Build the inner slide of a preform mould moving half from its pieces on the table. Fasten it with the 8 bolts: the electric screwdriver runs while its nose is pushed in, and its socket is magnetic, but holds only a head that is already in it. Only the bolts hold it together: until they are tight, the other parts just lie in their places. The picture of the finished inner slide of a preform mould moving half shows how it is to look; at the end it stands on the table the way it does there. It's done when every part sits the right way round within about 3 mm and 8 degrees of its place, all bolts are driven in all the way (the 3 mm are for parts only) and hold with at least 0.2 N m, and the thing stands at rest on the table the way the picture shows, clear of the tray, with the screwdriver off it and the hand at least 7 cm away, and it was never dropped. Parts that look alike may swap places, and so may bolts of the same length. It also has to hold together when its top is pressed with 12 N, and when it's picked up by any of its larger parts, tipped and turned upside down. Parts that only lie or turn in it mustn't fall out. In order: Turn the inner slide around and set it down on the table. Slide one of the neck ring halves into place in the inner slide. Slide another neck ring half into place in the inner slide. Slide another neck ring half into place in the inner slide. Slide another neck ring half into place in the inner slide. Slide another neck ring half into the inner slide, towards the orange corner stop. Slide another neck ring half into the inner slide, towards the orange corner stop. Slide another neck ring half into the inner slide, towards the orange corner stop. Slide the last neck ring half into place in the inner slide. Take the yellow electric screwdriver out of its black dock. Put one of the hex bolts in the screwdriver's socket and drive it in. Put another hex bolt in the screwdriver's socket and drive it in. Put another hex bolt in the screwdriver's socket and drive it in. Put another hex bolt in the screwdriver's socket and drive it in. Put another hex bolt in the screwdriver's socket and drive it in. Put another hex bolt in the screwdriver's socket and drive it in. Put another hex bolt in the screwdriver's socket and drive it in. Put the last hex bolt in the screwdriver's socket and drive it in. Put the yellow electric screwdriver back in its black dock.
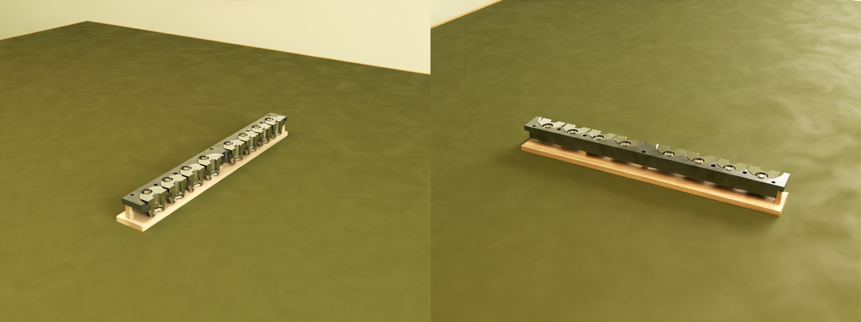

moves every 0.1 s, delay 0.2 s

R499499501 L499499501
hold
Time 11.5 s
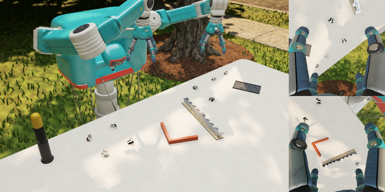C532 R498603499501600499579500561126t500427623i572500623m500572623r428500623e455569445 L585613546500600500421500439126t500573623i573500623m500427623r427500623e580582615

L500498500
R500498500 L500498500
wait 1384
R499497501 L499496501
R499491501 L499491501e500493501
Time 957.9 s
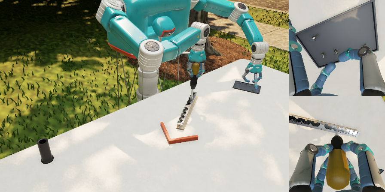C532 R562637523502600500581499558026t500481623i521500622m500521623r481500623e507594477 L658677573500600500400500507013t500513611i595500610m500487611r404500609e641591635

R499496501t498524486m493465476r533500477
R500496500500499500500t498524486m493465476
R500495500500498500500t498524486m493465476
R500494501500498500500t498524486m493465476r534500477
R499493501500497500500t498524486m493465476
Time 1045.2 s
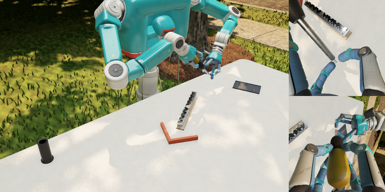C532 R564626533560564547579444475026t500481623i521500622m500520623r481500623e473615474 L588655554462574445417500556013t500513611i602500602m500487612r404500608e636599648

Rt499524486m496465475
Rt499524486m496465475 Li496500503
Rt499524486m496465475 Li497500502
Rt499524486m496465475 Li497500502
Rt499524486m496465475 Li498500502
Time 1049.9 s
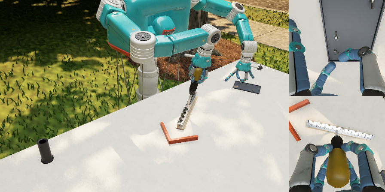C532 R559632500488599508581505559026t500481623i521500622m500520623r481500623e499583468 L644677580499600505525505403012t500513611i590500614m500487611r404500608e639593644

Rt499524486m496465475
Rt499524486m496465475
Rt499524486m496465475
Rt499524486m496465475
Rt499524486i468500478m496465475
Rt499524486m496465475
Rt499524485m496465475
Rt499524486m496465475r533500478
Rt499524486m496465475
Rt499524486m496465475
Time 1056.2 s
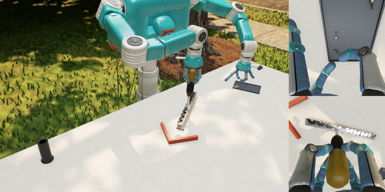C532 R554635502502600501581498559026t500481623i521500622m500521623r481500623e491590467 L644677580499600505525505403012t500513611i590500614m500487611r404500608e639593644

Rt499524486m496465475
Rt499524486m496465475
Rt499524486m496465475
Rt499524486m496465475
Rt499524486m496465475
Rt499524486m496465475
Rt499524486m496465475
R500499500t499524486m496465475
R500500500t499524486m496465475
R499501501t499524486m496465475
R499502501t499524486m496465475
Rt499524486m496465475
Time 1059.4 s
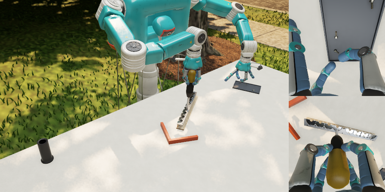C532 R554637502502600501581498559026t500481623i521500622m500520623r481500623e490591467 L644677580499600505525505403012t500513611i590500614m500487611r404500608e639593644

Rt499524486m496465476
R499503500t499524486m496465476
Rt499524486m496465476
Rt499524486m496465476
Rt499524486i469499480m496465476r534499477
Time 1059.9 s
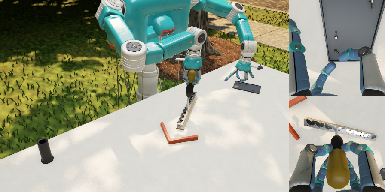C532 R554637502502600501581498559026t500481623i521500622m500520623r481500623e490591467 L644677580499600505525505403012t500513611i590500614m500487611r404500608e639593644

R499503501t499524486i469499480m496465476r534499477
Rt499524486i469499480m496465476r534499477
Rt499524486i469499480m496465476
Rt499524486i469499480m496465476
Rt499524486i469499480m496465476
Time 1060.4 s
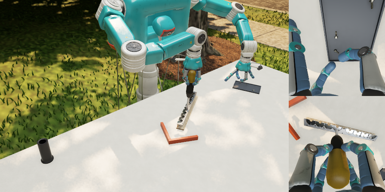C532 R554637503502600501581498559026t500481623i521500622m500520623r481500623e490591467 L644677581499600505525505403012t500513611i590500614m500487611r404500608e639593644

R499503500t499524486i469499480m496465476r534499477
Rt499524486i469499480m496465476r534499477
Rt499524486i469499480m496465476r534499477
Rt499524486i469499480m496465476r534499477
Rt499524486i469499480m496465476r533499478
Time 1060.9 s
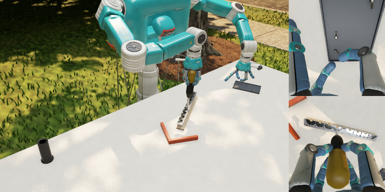C532 R554637502502600501581498559026t500481623i521500622m500520623r481500623e490591467 L644677580499600505525505403012t500513611i590500614m500487611r404500608e639593644

R499503500t499524485i469499480m496465475r533499477
Rt499524486i469499480m496465476r534499477
Rt499524486m496465476r534499477
Rt499524486i469499480m496465475r533499477
Rt499524486i469499480m496465475
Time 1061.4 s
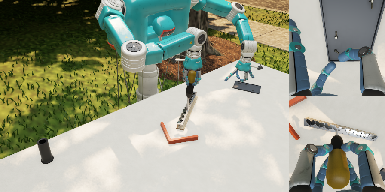C532 R554637502502600501581498559026t500481623i521500622m500521623r481500623e490591467 L644677581499600505525505403012t500513611i590500614m500487611r404500608e639593644

Rt499524486i469499480m496465475r533499477
Rt499524486m496465476r533499478
Rt499524486m496465476r533499478e499512504
Rt499524486m496465476r533499478
R498502501t499524486m496465476r533499478
R498500501t499524486i469499480m496465475r533499477
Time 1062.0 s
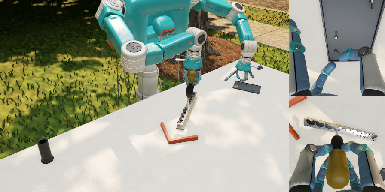C532 R554637502502600501581498559026t500481623i521500622m500521623r481500623e490594468 L644677581499600505525505403012t500513611i590500614m500487611r404500608e639593644

R499498501t499524486i469499480m496465475r533499477
R499497501500501500500t499524486m496465476r533499478
R499497501t499524486m496465476
R499496500t499524486i469499480m496465475r533499477
R500496500500499500500t499524486i469499480m496465475r533499477
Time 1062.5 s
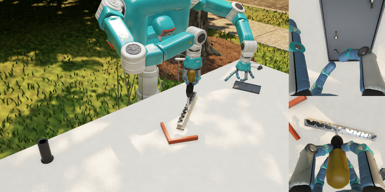C532 R554636503502600501581498558026t500481623i521500622m500521623r481500623e490594467 L644677580499600505525505403012t500513611i590500614m500487611r404500608e639593644

R500495501500497500500t499524486i469499480m496465475r534499477
R500494501500497500500t499524486i469499480m496465475r534499477
R500493501499497500500t499524486i469499480m496465475r534499477
R499490501i469499480m496465475r533499477
R499487501500498500500i469499480m496465475r533499477
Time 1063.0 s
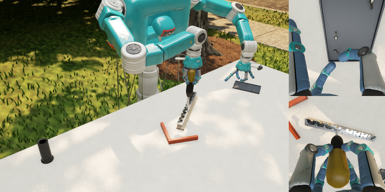C532 R554636502502600501579498561026t500481623i521500622m500520623r481500623e491593467 L644677580499600505525505403012t500513611i590500614m500487611r404500608e639593644

R499484500t499524486i469499480m496465475r534499477
R499483500500502499500t499524486i469499480m496465475r534499477e501487496
R499486501500503500500t499524486i469499480m496465475r534499477e501485496
R500490501500502500500t499524486i469499480m496465475r533499477e501487497
R500493501i469499480m496465475r533499477
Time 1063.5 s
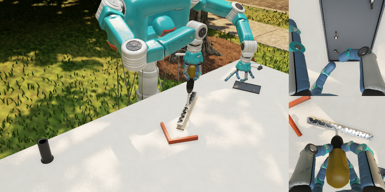C532 R554629502502600500579498561026t500481623i521500622m500520623r481500623e491587466 L644677580499600505525505403012t500513611i590500614m500487611r404500608e639593644

Rt499524486i469499480m496465475r533499477
Rt499524486m496465476r534499477
Rt499524486m496465476r534499477
Rt499524486i469499480m496465475r534499477
Rt499524486i469499480m496465475r533499477
Ri469499480m496465475r533499477
Rt499524486i469499480m496465475r533499477
Rt499524486m496465476r534499477
Rt499524486m496465476r534499477
Rt499524486i469499481m496465476r534499477
Rt499524486i469499480m496465475r533499477
Rt499524486i469499480m496465475r533499477
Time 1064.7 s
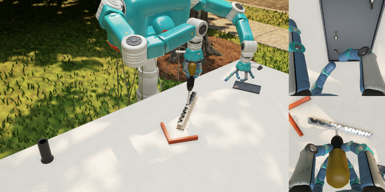C532 R554628502502600501580498560026t500481623i521500622m500521623r481500623e491586466 L644677580499600505525505403012t500513611i590500614m500487611r404500608e639593644

Ri469499480m496465475r534499476
Ri469499480m496465475r534499476
Ri469499480m496465475
Rt499524486i469499480m496465475r533499477
Rt499524486i469499480m496465475r533499477
Ri469499480m496465475
Ri469499480m496465475r534499476
Ri469499480m496465475r534499476
Ri469499480m496465475r534499476
Rt499524486i469499480m496465476r533499477
Rt499524486i469499480m496465476r533499477
Ri469499480m496465475
Ri469499480m496465475r534499476
Ri469499480m496465475r534499476
Ri469499480m496465475r534499476
Rt499524486i469499480m496465476r533499477
Rt499524486i469499480m496465476r533499477
Ri469499480m496465475r534499476
Ri469499480m496465475r534499476
Ri469499480m496465475r534499476
Rt499524486i469499480m496465476r533499477
Rt499524486i469499480m496465476r533499477
Ri469499480m496465475r534499476
Ri469499480m496465475r534499476
Ri469499480m496465475r534499476
Rt499524486i468499480m496465476r533499477
Rt499524486i468499480m496465476r533499477
Rt499524486i468499480m496465476r534499477
Rt499524486i468499480m496465476r534499477
Rt499524486i468499480m496465476r534499477
Rt499524486i468499480m496465476r534499477
Rt499524486i468499480m496465476r534499477
Rt499524486i468499480m496465476r534499477
Rt499524486i468499480m496465476r534499477
Rt499524486i468499480m496465476r534499477
Rt499524486i468499480m496465476r534499477
Rt499524486i468499480m496465476r534499477
Rt499524486i468499480m496465476r534499477
Rt499524486i468499480m496465476r534499477
Rt499524486i468499480m496465476r534499477
Rt499524486i468499480m496465476r534499477
Rt499524486i468499480m496465476r534499477
Rt499524486i468499480m496465476r534499477
Rt499524486i468499480m496465476r534499477
Rt499524486i468499480m496465476r534499477
Rt499524486i468499480m496465476r534499477
Rt499524486i468499480m496465476r534499477
Rt499524486i468499480m496465476r534499477
Rt499524486i468499480m496465476r534499477 L499499501500501500500
Rt499524486i468499480m496465476r534499477 L499501500500502500500
Rt499524486i468499480m496465476r534499477 L500503500500504500500
Rt499524486i468499480m496465476r534499477 L500504500500505500500
Rt499524486i468499480m496465476r534499477 L499504500500504500500t500499500i506500495m500502499
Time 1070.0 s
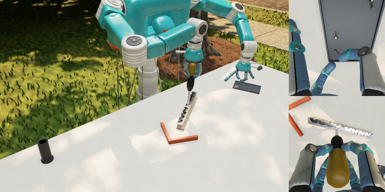C532 R554628502502600501580498560026t500481623i521500622m500520623r481500623e491586466 L644678580499600505523505403012t500513611i590500614m500487611r404500608e639593643

Rt499524486i468499480m496465476r534499477 L498504501500504500500t500497499i505500496m500505497r502500502
Rt499524486i468499480m496465476r534499477 L499503501500504500500t500499501i503500497m500501500r499500500
Rt499524486i468499480m496465476r534499477 L500503501i503500497
Rt499524486i468499480m496465476r534499477 L500503501500501499500t500501501i503500497
Rt499524486i468499480m496465476r534499477 L500504501
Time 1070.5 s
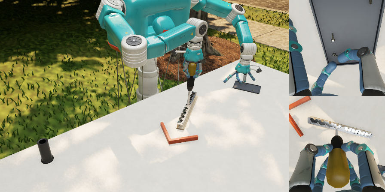C532 R554628502502600501580498560026t500481623i521500622m500520623r481500623e491586466 L644681580499600505515505401008t500511611i593500611m500490610r404500609e639595642

Rt499524486i468499480m496465476r534499477 L500503500m500499500
Rt499524486i468499480m496465476r534499477 L500502500
Rt499524486i468499480m496465476r534499477 L499500500
Rt499524486i468499480m496465476r534499477
Rt499524486i468499480m497465476r534499477
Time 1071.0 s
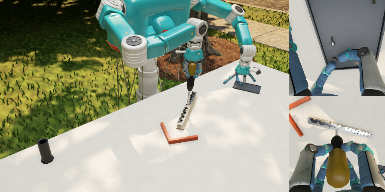C532 R554628502502600501580498560026t500481623i521500622m500520623r481500623e491586466 L645683580500600505515505401010t500512611i596500608m500488611r403500608e639596642

Rt499524486i468499480m497465476r534499477
Rt499524486i468499480m497465476r534499477
Rt499524486i468499480m497465476r534499477
Rt499524486i468499480m497465476r534499477
Rt499524486i468499480m497465476r534499477
Rt499524486i468499480m497465476r534499477 Lt500500501m500501500
Rt499524486i468499480m497465476r534499477 Lt500496500m500505500
Rt499524486i468499480m497465476r534499477
Rt499524486i468499480m497465476r534499477 Lt500495500m500505500
Rt499524486i468499480m497465476r534499477 Lt500496501m500505500
Rt499524486i468499480m497465476r534499477 Lt500496501m500505500
Rt499524486i468499480m497465476r534499477 Lt500500499i500500501m500502499r501500501
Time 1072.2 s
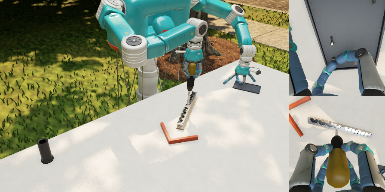C532 R554628502502600501580498560026t500481623i521500622m500521623r481500623e491586466 L644683580500600505515505401000t500507611i596500608m500493611r403500608e639596642

Rt499524486i468499480m497465476r534499477 Lt500499498i497500503m500503497r503500503
Rt499524486i468499480m497465476r534499477 Li495500504r504500504
Rt499524486i468499480m497465476r533499477 Lt500497499m500504498
Rt499524486i468499480m497465476r533499477 Li497500502r503500503
Rt499524486i468499480m497465476r533499477
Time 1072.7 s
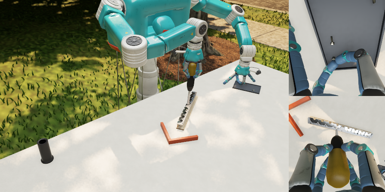C532 R554628502502600501580498560026t500481623i521500622m500521623r481500623e491586466 L644683580500600505515505401000t500506610i593500612m500494611r406500611e639596642

Rt499524486i468499480m497465476r534499477
Rt499524486i468499480m497465476r533499477 Li503500498r501500501
Rt499524486i468499480m497465476r533499477
Rt499524486i468499480m497465476r533499477 Lt500496497i502500499m500507495r501500500
Rt499524486i468499480m497465476r533499477 Li499500500r502500501
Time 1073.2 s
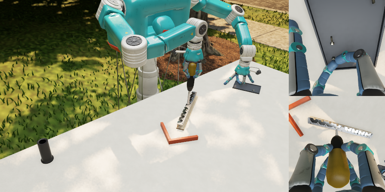C532 R554628502502600501580498560026t500481623i521500622m500520623r481500623e491586466 L644683580500600505515505401000t500505611i588500615m500494612r410500614e639596642

Rt499524486i468499480m497465476r533499477 Li497500502r503500502
Rt499524486i468499480m497465476r533499477 Li496500502r506500504
Rt499524486i468499480m497465476r533499477 L500495501i494500504
Rt499524486i468499480m497465476r533499477 L499490501
Rt499524486i468499480m497465476r533499477 L499487500i494500503r506500503
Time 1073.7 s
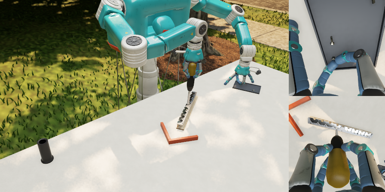C532 R554628502502600501580498560026t500481623i521500622m500520623r481500623e491586466 L644683580500600505515505401000t500505611i586500616m500494612r414500616e639596642

Rt499524486i468499480m497465476r533499477 L500487500i496500502r504500502
Rt499524486i468499480m497465476r533499477 L500490501r504500502
Rt499524486i468499480m497465476r533499477 Li497500502r504500502
Rt499524486i468499480m497465476r533499477
Rt499524486i468499480m497465476r533499477
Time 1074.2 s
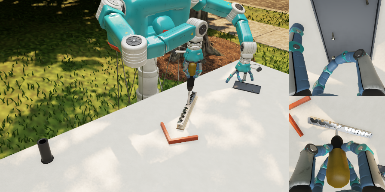C532 R554628502502600501580498560026t500481623i521500622m500520623r481500623e491586466 L644678580500600505515505401000t500505611i580500620m500494612r421500620e639593643

Rt499524486i468499480m497465476r533499477
Rt499524486i468499480m497465476r533499477
Rt499524486i468499480m497465476r533499477 Li500500499
Rt499524486i468498480m497465476r533499477
Rt499524486i468498480m497465476r533499477
Rt499524486i468498479m497465476r533499477
Rt499524486i468498479m497465476r533499477
Rt499524486i468498480m497465476r533499477 Li500500501
Rt499524486i468498480m497465476r533499477
Rt499524486i468498479m497465476r533499477 Li499500501
Rt499524486i468498479m497465476r533499477
Rt499524486i468498479m497465476r533498477
Rt499524486i468498479m497465476r533498477
R499494501t499524486i468498479m497465476r533498477 L499493500
R499489501t499524486i468498479m497465476r533498477 L499486500
R499485502501502499500t499524486i468498479m497465476r533498477 L500475501
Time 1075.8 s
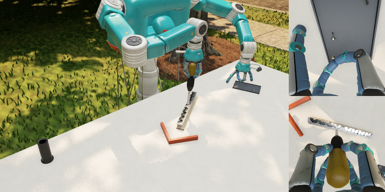C532 R554628502502600501580498560026t500481623i521500622m500520623r481500623e491585466 L644678580500600505515505401000t500505611i577500621m500494612r422500621e639593643

R499484505502506497500t499524486i468498479m497465476r533498477 L500466501
R499484508504510496500t499524486i468498479m497465476r533498477 L496466499498504501500
R498486510507513494500t499524486i468498479m497465476r533498477 L492471498497510503500
R498490512509517493500t499524486i468498479m497465476r533498477 L486480494494518504500
R498494514511521492500t499524486i468498479m497465476r533498477 L479488490491527504500
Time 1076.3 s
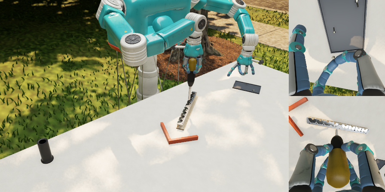C532 R554621505507600505586491551026t500481623i521500622m500520623r481500623e490585465 L643665580499600503511504401000t500505611i577500621m500494612r422500621e641585646

R499496516513523491500t499524486i468498479m497465476r533498477 L474494489489533505500
R499498517514523492500t499524486i468498479m497465476r533498477 L473496488487537504500
R498499518516523493500t499524486i468498479m497465476r533498477 L472497487485538503500
R497500518517523494500t499524486i468498479m497465476r533498477 L472498486484537501500
R497500518518522495500t499524486i468498479m497465476r533498477 L473498486483537499500
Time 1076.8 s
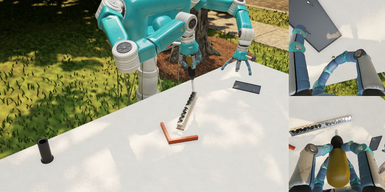C532 R554620513527594521595471509026t500481623i521500622m500520623r481500623e481594465 L631660574489599488456484412000t500505611i577500621m500494612r422500621e640584649

R498500518519521495500t499524486i468498479m497465476r533498477 L473498487482537498500
R498500518520520496500t499524486i468498479m497465476r533498477 L473498487481536497500
R498500518521520496500t499524486i468498479m497465476r533498477 L472498486481535495500
R498500516520518497500t499524486i468498479m497465476r533498477 L471498486480535493500e499506498
R499501515520516498500t499524486i468498479m497465476r533498477 L471498486479534492500
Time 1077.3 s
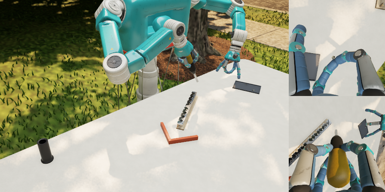C532 R553621523546580537586469460026t500481623i521500622m500520623r481500623e471609469 L616660566477592468411466468000t500505611i577500621m500494612r422500621e639588650

R501501513516512499500t499524486i468498479m497465476r533498477 L472497486478533491500
R504501509511508499500t499524486i468498479m497465476r533498477 L471497487477532490500
R506501506507505499500t499524486i468498479m497465476r533498477 L473497488478528490500
R507502504504503499500t499524486i468498479m497465476r533498477 L477497490482522490500
R506503503502501500500t499524486i468498479m497465476r533498477 L481496493487515493500
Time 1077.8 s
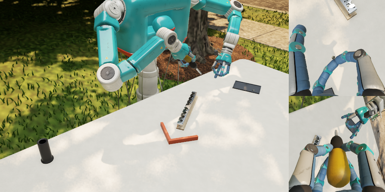C532 R555622530558567546573482434026t500481623i521500622m500520623r481500623e466620476 L600659558466580450409484537000t500505611i577500621m500494611r422500621e638593649

R506502503i468498479m497465475r533498477 L483495496492509496500
R506501502t499524486i468498479m497465476r533498478 L487494499
R505501501t499524486i468498479m497465476r533498478 L490494500
R503500501t499524486i468498479m497465476r533498477 L494496500500500500500
Rt499524486i468498479m497465476r533498477
